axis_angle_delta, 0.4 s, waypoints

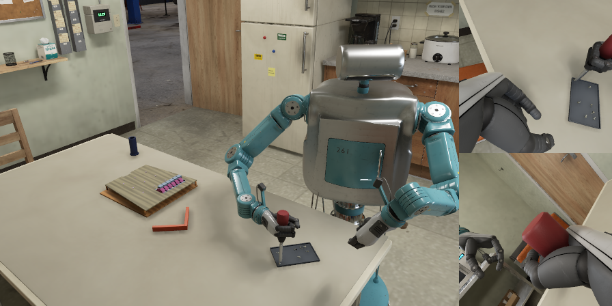R 482 -125 149, -15 99 -3, 99 15 -5, 0, tips 35 65 102, 20 39 66, 5 39 65. L 510 35 179, -66 -34 -68, -74 44 50, 14, tips 15 -26 124, 15 -68 125, 7 -44 74. Base. Camera 1511 18 899, -85 -31 -43, -33 94 -3

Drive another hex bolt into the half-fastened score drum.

right position: -3.3 0.4 -1.1; rotation: -0.35 -0.41 0.84 17.6; thumb: 0.0 0.2 -0.1; index: 0.1 0.8 -0.9; middle: 0.1 0.8 -0.8
left position: 0.0 0.0 0.0; gripper: 1.4; thumb: 0.0 0.0 0.0; index: 0.0 0.0 0.0; middle: 0.0 0.0 0.0
base: 0.0 0.0 0.0
